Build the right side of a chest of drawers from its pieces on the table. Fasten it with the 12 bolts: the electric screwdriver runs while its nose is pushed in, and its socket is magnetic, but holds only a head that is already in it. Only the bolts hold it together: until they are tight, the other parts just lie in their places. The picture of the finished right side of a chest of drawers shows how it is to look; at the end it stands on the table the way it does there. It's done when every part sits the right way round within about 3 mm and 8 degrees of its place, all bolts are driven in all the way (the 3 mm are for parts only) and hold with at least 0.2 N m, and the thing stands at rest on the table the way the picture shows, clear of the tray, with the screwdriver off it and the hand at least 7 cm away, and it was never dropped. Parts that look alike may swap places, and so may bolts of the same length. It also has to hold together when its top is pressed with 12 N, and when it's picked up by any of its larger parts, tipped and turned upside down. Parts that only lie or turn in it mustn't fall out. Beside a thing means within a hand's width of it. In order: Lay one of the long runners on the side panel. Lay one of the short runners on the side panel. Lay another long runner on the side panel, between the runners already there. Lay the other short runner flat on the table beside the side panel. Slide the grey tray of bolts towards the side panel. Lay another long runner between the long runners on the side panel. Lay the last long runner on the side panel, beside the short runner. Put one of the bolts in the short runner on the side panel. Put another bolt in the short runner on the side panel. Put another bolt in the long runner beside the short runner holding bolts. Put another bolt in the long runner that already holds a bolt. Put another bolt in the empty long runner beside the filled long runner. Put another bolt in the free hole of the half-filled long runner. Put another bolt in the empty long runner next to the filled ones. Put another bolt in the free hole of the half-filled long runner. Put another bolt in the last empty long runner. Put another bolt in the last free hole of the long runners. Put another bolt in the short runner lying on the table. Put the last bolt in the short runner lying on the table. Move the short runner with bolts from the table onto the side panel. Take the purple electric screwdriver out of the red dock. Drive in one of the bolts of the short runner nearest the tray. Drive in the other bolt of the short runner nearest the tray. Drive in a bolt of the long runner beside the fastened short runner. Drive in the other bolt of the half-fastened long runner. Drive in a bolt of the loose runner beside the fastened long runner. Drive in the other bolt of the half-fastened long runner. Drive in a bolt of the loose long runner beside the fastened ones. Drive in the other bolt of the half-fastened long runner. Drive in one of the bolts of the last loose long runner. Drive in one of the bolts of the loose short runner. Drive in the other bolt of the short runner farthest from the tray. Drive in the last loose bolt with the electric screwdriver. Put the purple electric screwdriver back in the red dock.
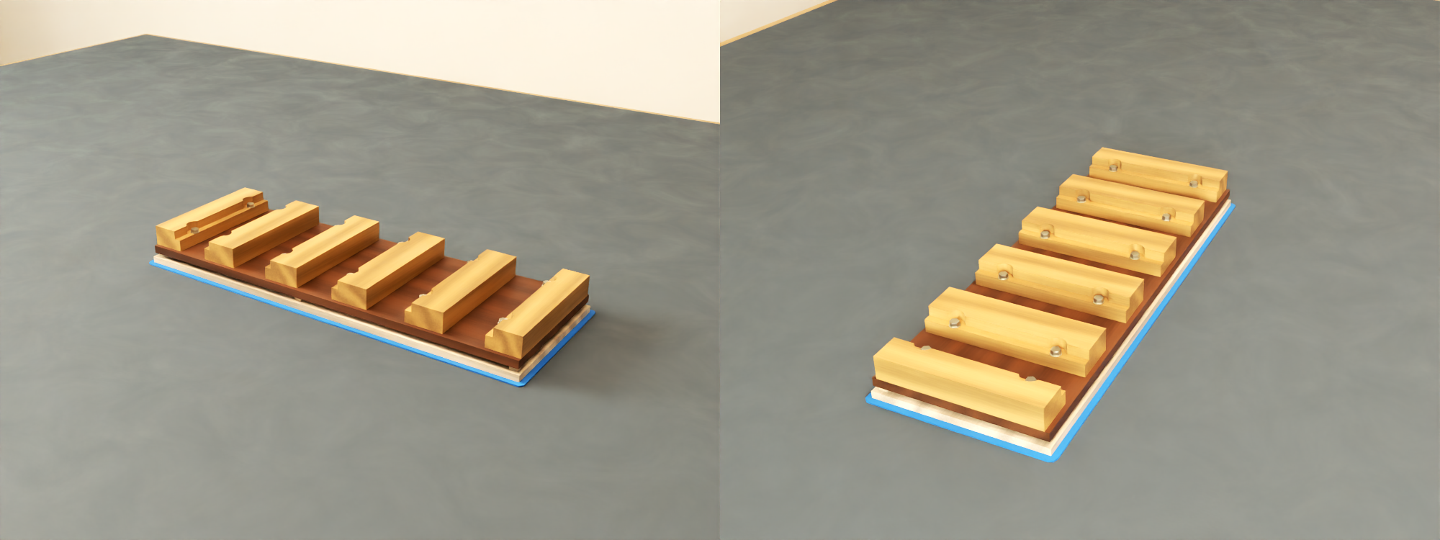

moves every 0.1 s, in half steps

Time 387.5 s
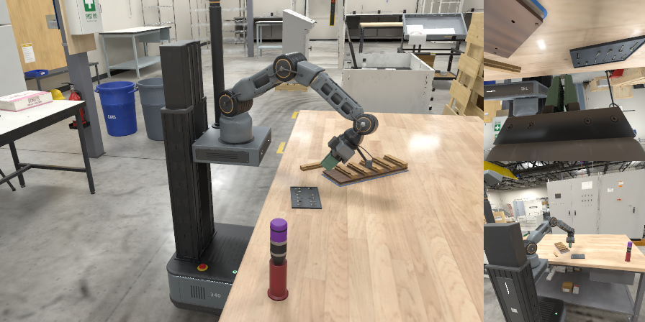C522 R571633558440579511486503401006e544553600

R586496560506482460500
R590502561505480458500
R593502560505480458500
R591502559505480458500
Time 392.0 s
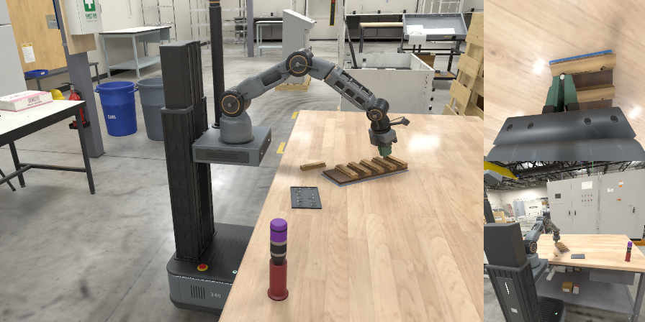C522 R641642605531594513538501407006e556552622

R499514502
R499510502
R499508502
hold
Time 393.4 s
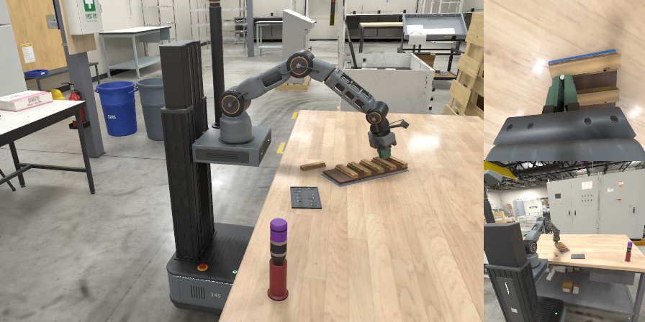C522 R641644605530594513538501407006e557553622

hold
R500502500
hold
hold
hold
hold
hold
hold
hold
R500502500
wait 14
R500502500500498500514
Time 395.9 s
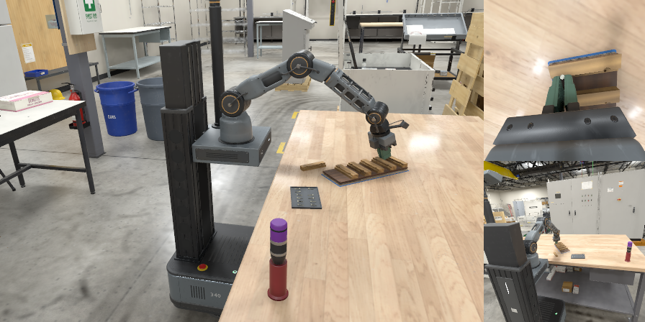C522 R641645605531594513538501407006e557554622

R500502500500498500505
hold
hold
hold
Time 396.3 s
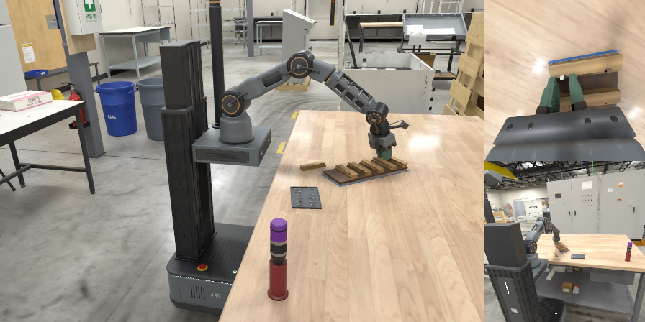C522 R641645605531594513538501408015e557554622

hold
hold
hold
hold
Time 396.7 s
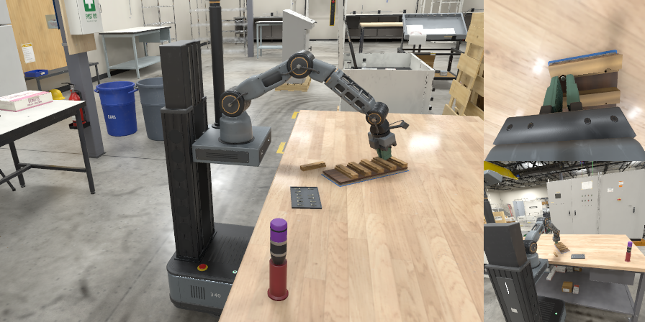C522 R641645605531594513538501408011e557554622

hold
hold
hold
hold
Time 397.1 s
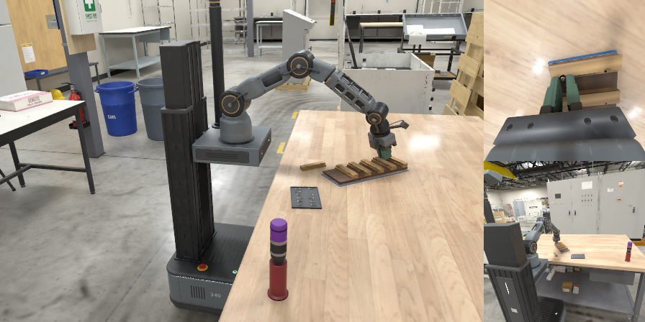C522 R641645605531594513538501408011e557554622

hold
hold
hold
hold
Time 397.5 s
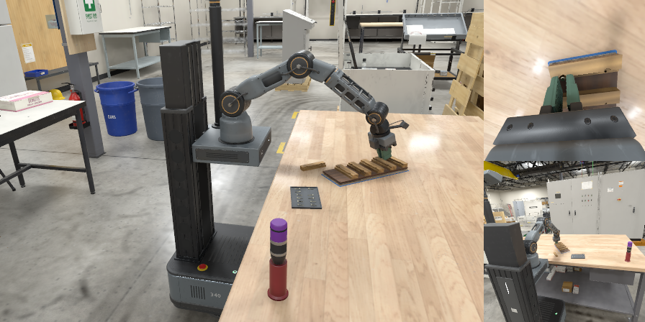C522 R641645605531594513538501408011e557554622

hold
hold
hold
hold
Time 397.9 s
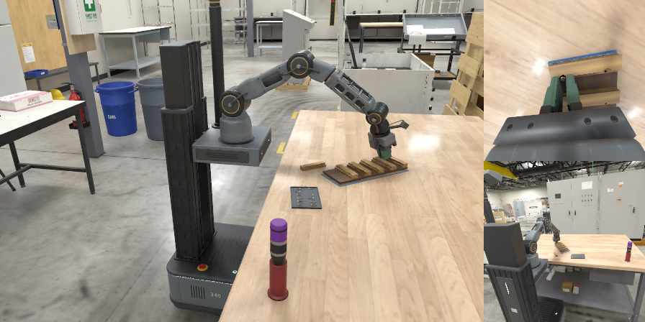C522 R641645605531594513538501408011e557554622

hold
hold
hold
hold
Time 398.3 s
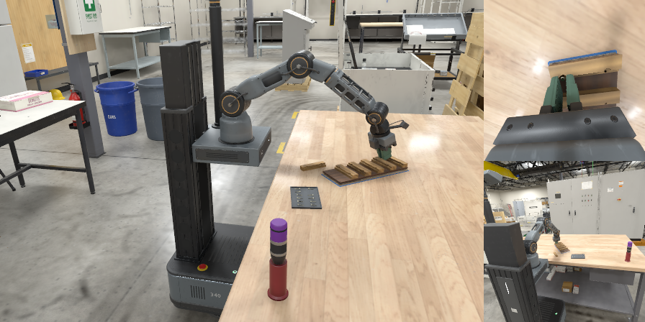C522 R641645605531594513538501408011e557554622

hold
hold
hold
hold
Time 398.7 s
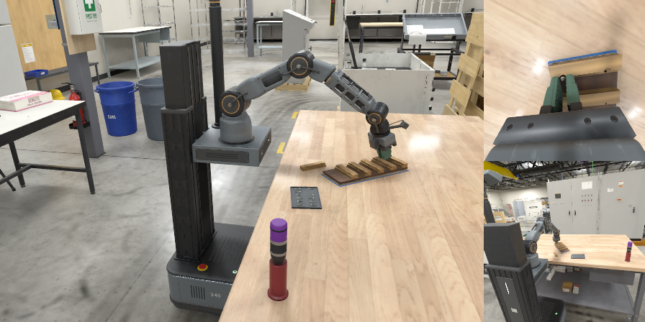C522 R641645605531594513538501408011e557554622

hold
hold
hold
hold
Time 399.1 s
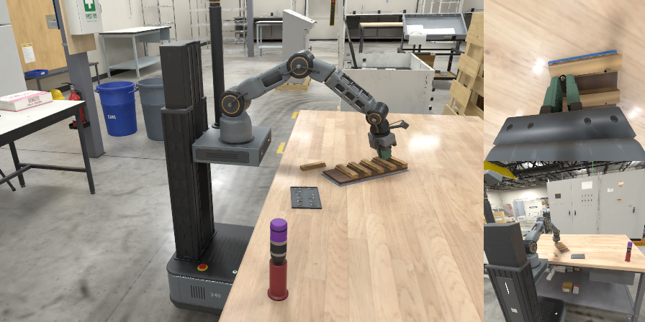C522 R641645605531594513538501408011e557554622

hold
hold
hold
hold
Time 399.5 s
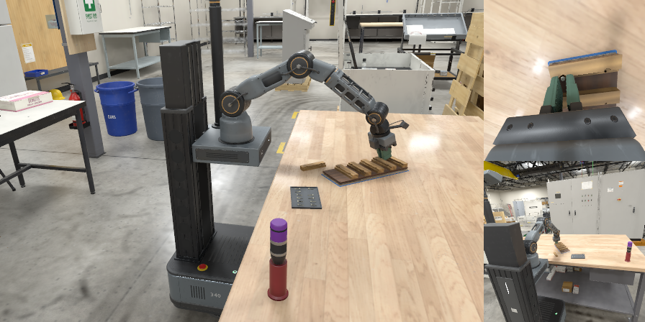C522 R641645605531594513538501408011e557554622

hold
hold
hold
hold
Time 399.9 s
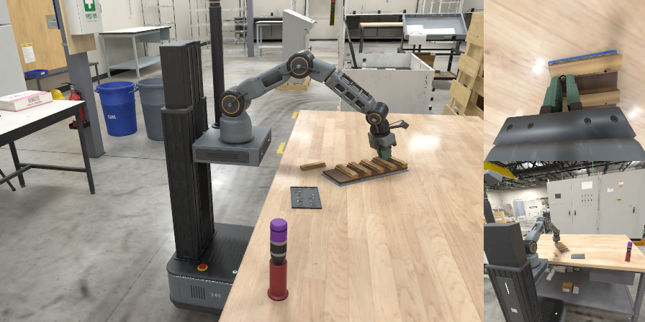C522 R641645605531594513538501408011e557554622

hold
hold
hold
hold
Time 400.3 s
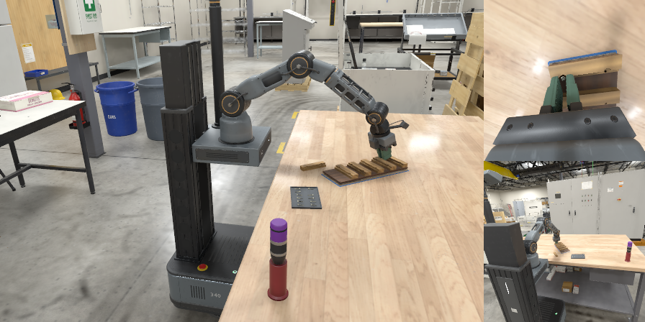C522 R641645605531594513538501408011e557554622

hold
hold
hold
hold
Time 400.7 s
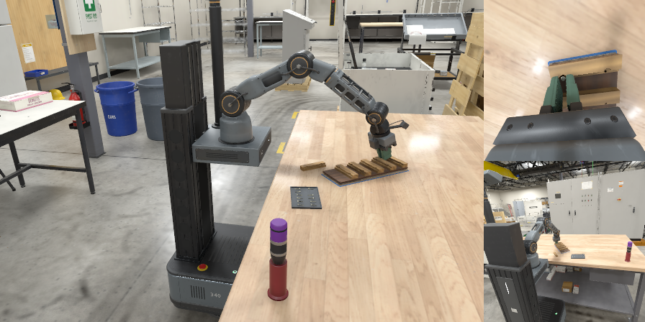C522 R641645605531594513538501408011e557554622

hold
hold
hold
hold
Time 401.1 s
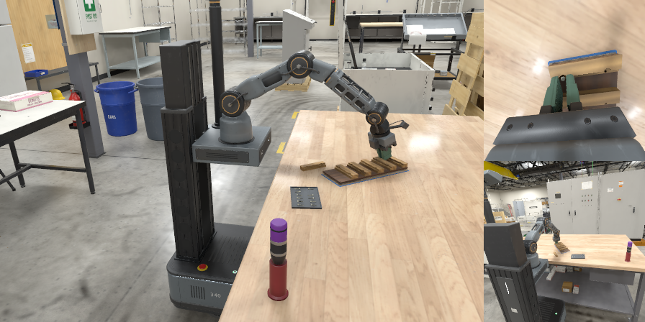C522 R641645605531594513538501408011e557554622

hold
hold
hold
hold
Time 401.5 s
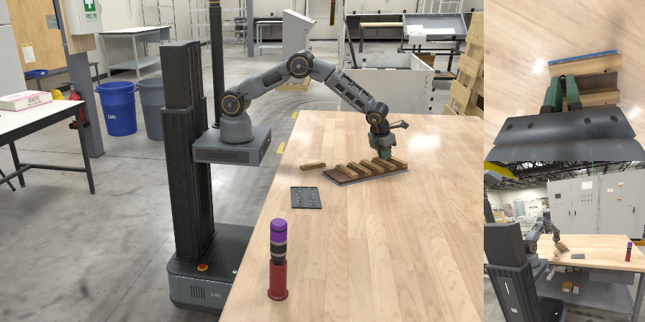C522 R641645605531594513538501408011e557554622

hold
hold
hold
hold
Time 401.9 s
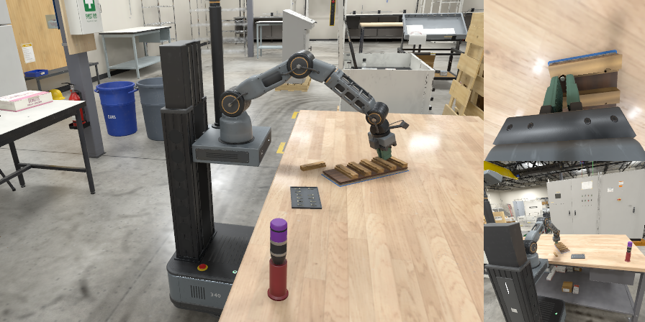C522 R641645605531594513538501408011e557554622

hold
hold
hold
hold
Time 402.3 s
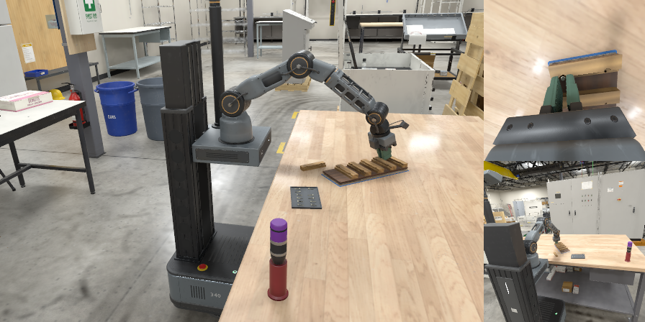C522 R641645605531594513538501408011e557554622

hold
hold
hold
hold
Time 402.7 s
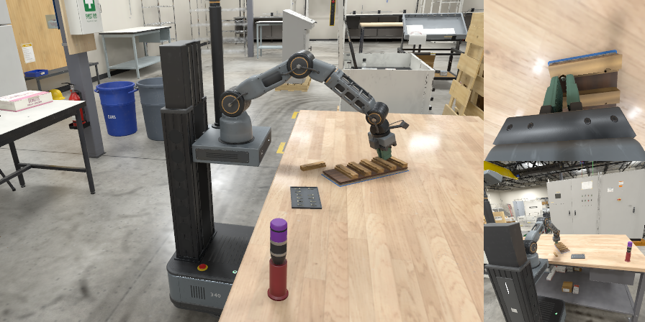C522 R641645605531594513538501408011e557554622

hold
R500494500
R500488500
R500482500
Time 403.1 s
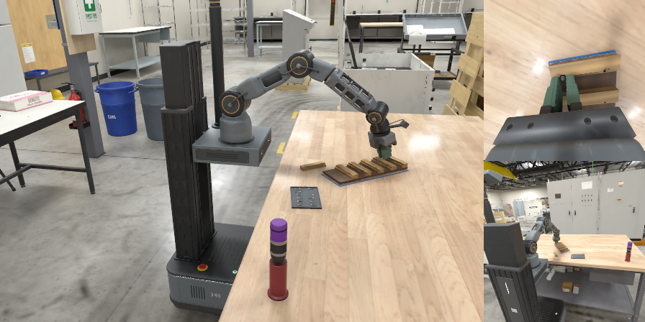C522 R641644605531594513538501408011e557553622

R500482500
R497482497
R492482493500500500505
R479476487499502502500
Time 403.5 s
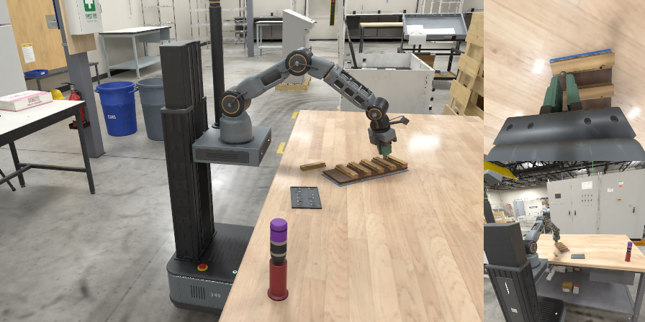C522 R640640605531594513538500408011e555551622

R463468478499502504500
R444466464497502510500
R427472452497504516504
R416482447497508524497
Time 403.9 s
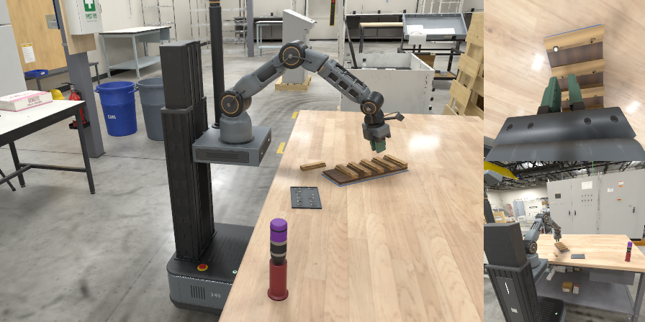C522 R629634598525596511537501407016e549544620

R408492445494512532500
R407500442493512537500
R407502442492512539507
R405502442492514539500
